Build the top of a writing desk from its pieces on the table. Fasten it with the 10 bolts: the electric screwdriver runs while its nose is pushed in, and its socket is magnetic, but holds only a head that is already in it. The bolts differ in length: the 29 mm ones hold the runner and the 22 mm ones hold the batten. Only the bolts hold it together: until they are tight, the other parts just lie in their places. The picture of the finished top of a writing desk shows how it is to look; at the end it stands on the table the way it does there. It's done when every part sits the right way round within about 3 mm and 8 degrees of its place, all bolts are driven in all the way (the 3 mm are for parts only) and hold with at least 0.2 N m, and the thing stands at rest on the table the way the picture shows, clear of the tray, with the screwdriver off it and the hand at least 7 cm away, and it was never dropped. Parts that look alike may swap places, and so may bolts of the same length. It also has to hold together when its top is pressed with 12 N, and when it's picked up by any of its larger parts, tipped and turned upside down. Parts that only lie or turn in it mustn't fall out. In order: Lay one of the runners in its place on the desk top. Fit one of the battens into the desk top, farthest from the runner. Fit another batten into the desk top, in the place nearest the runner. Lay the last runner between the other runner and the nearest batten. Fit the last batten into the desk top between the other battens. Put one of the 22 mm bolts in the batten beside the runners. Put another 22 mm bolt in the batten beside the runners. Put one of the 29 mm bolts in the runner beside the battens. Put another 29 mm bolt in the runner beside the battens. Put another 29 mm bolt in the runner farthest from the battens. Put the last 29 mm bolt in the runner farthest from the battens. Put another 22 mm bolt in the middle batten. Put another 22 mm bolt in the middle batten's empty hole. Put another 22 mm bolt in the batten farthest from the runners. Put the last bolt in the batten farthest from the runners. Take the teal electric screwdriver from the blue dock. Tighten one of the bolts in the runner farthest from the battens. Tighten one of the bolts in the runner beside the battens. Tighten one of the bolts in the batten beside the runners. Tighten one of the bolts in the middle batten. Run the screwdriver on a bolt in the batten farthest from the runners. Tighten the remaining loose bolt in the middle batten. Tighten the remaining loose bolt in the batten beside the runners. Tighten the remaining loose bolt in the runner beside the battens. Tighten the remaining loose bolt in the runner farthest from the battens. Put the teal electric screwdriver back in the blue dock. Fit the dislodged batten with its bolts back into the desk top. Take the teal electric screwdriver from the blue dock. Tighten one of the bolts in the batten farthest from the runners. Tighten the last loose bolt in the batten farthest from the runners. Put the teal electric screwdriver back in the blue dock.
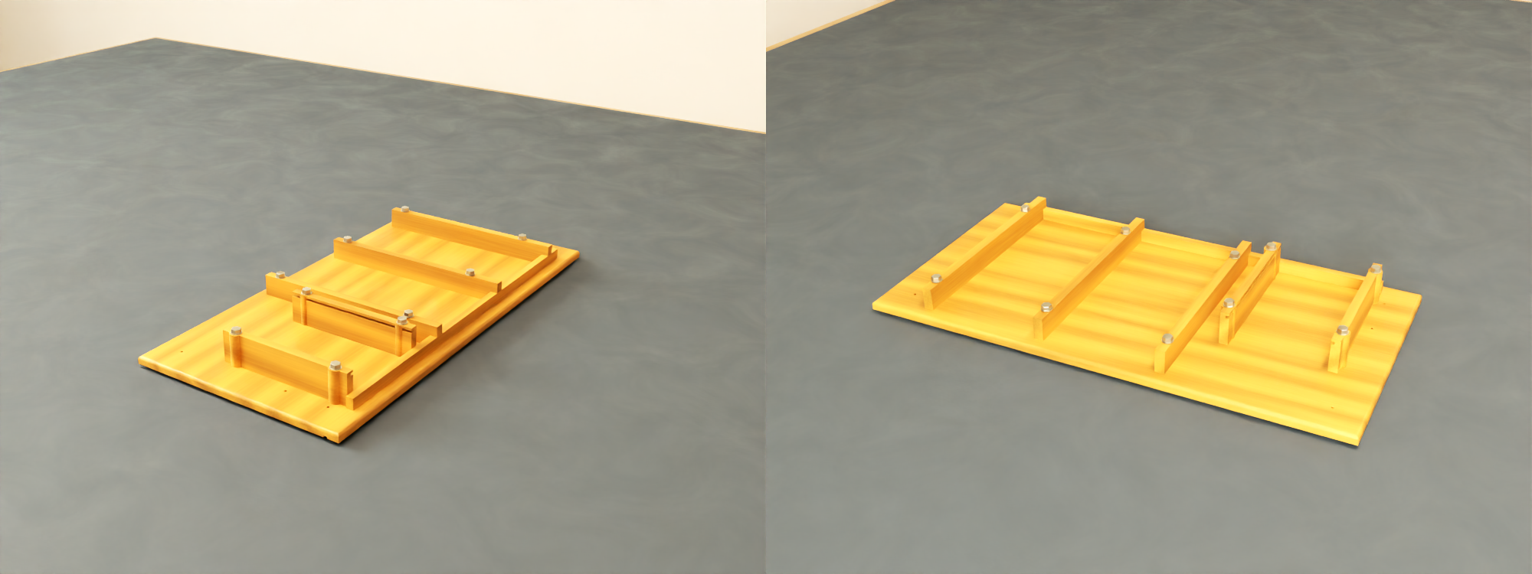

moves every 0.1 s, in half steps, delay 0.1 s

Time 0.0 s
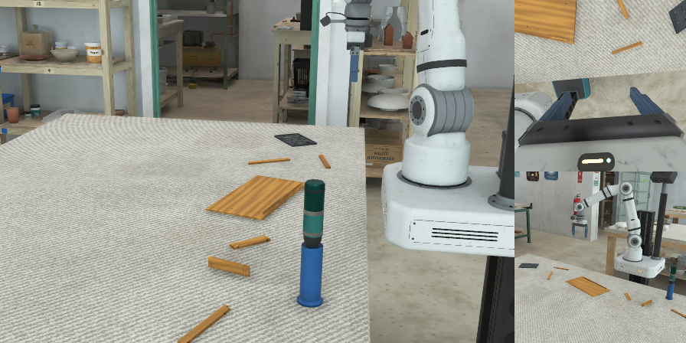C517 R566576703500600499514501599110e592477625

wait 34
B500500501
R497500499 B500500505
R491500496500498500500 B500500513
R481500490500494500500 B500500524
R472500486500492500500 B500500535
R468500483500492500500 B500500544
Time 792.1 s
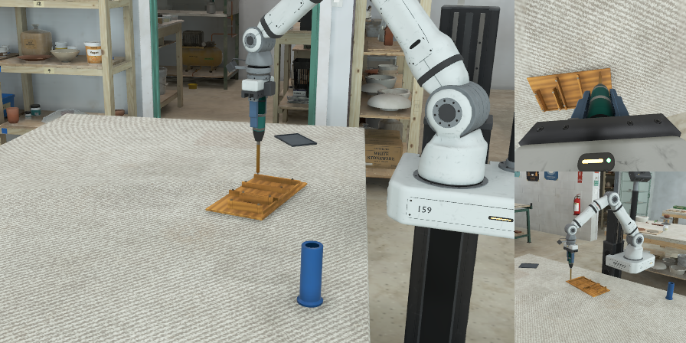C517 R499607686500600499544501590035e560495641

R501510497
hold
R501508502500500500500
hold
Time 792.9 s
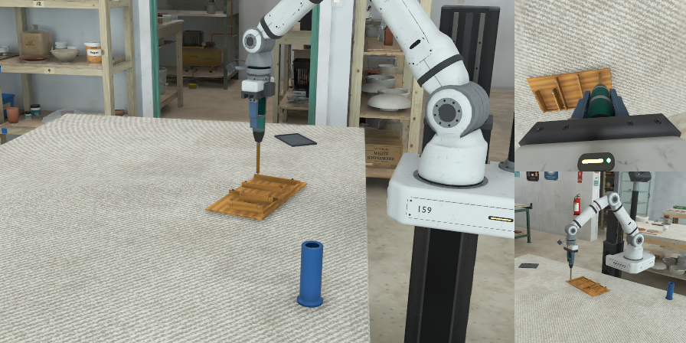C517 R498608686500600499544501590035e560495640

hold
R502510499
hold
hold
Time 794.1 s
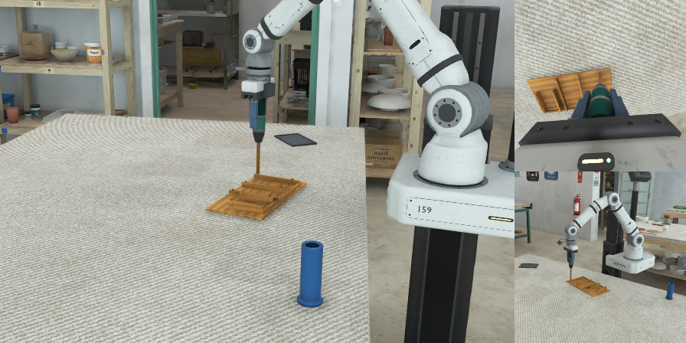C517 R499608686500600499546501589035e560496641

R500510500
hold
hold
hold
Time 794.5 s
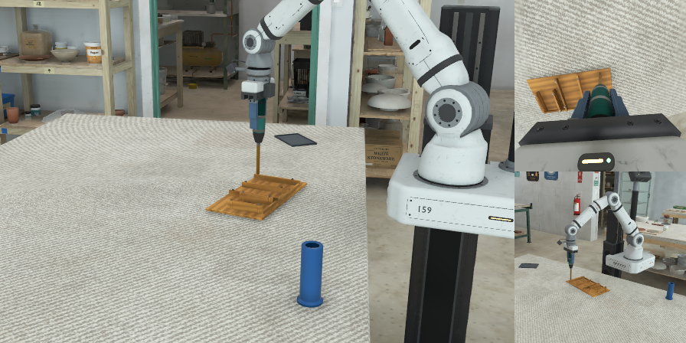C517 R498608686500600499546501589035e560496641

hold
R502510499
hold
R500510500500502500500
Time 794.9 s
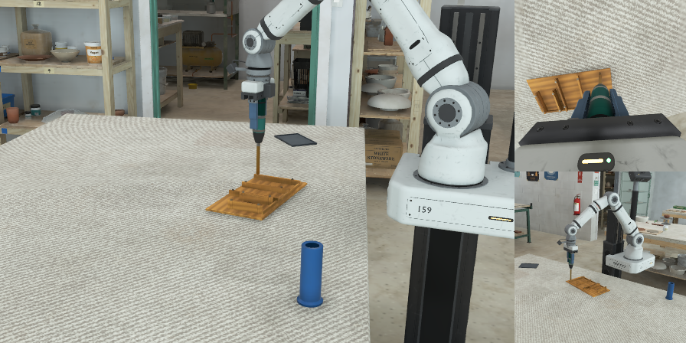C517 R499609686500600499546501589035e560496641

hold
hold
hold
hold
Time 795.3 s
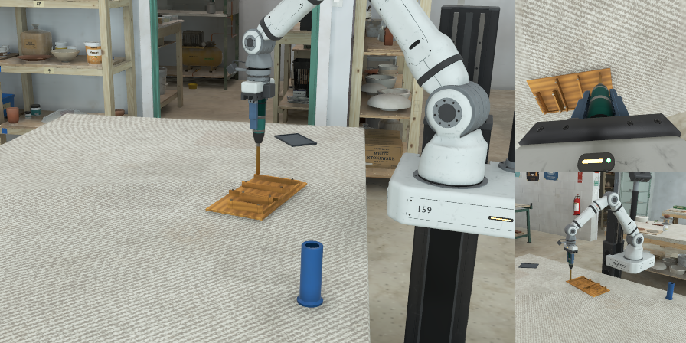C517 R498609686500600499547501589035e560496641

hold
hold
hold
R502510499
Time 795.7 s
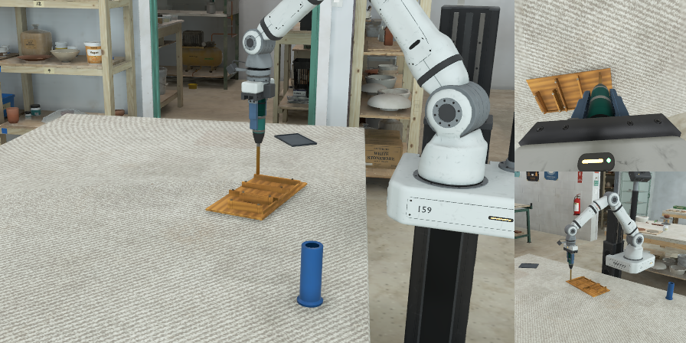C517 R498609686500600499546501589035e560496641

R502510499502502499500
hold
hold
R500510500500502500500
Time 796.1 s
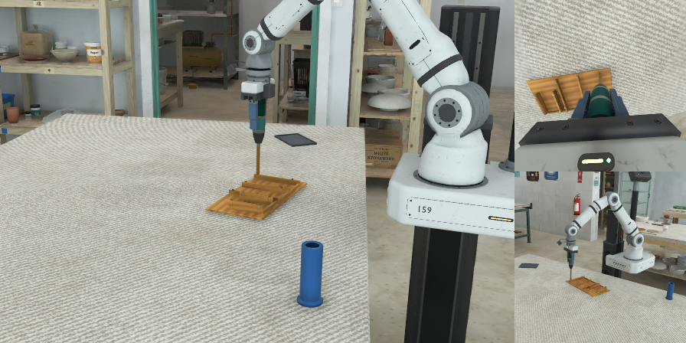C517 R498609686500600499547501588035e560496641

hold
hold
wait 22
R502508499
R502504499
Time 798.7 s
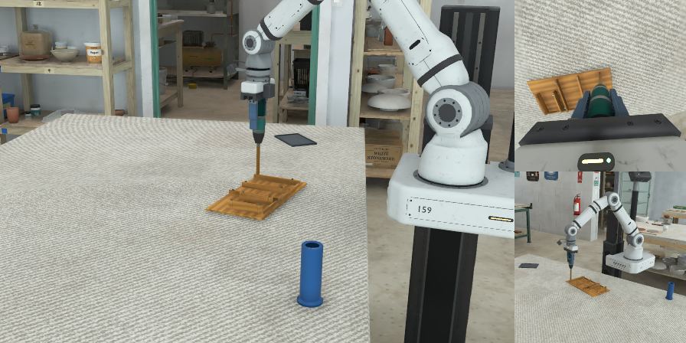C517 R498609686500600499548501588035e560496641

R503500496
R503500496500494500500
R502498499500488500500
R502498499
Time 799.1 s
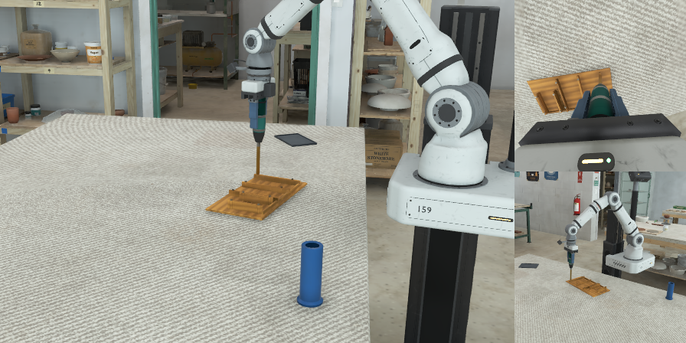C517 R499608686499600500545501589035e560495640

R500496500
R502492499
R500490500
hold
